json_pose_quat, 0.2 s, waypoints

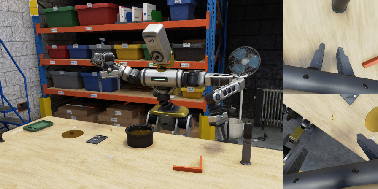R 329 -260 282, -1 0 -100, 76 -65 -1, 110. L 402 460 91, 14 30 -94, 91 -40 0, 27. Base. Camera 1634 596 602, -88 -42 -23, -43 90 -3
{"right": {"position": [0.329, -0.260, 0.282], "rotation": [0.003, -0.907, -0.421, 0.003], "gripper": 0.110}, "left": {"position": [0.402, 0.460, 0.091], "rotation": [0.090, -0.826, -0.539, -0.141], "gripper": 0.027}, "base": [0.000, 0.000, 0.000]}

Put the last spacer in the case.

{"right": {"rotation": [0.002, -0.907, -0.421, 0.002]}, "left": {"position": [0.394, 0.510, 0.084], "rotation": [0.100, -0.823, -0.537, -0.159]}}
